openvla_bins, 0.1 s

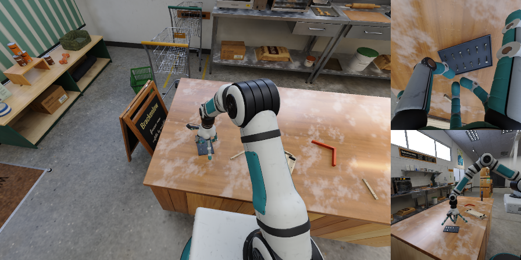R 60 67 992, 0 62 78, 90 -35 28, 16, tips 0 -16 133, 113 -37 129, 9 13 133, -10 13 133, -113 -37 129. Base. Camera 900, 0 -62 -78

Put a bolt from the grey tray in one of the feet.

131 128 139 127 134 135 27 128 128 128 128 128 128 128 128 128 128 128 128 128 128 128 128 128 128
